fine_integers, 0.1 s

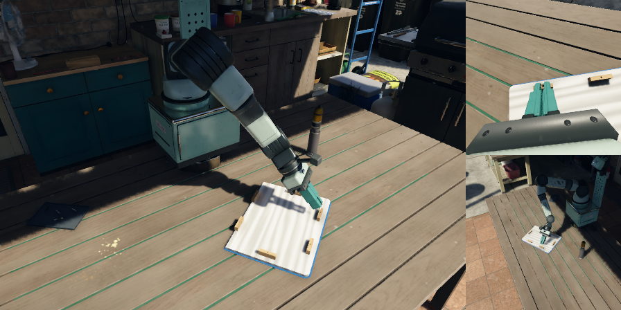R 472 131 58, 55 34 -76, 53 -85 1, 6. Camera 930 -479 697, -69 47 -55, 56 83 1
47230,13114,5774,-26782,-7786,-9829,610

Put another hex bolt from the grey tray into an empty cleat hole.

47186,13508,4865,-26714,-7632,-9957,10
